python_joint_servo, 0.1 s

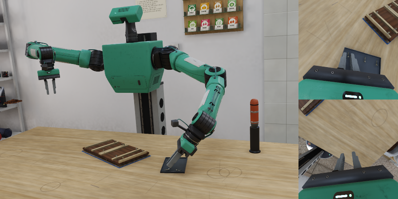R joints 119 61 -111 120 -75 87 12, 482 -292 272, -1 0 -100, 70 -71 -1, 24. L joints 68 55 -84 52 131 -64 -88, 705 475 33, 24 -61 -75, -93 -36 0, 13. Torso joints 598. Base. Camera 1797 937 528, -88 -43 -19, -42 90 -8
right.servo_j([2.081, 1.062, -1.939, 2.098, -1.315, 1.524, 0.207])
right.gripper.move(0.024)
left.servo_j([1.185, 0.956, -1.474, 0.911, 2.290, -1.123, -1.544])
left.gripper.move(0.013)
torso.move(0.598)
base.move(0.000, 0.000, 0.000)

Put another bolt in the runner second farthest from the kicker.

left.servo_j([1.200, 0.977, -1.471, 0.949, 2.277, -1.126, -1.517])
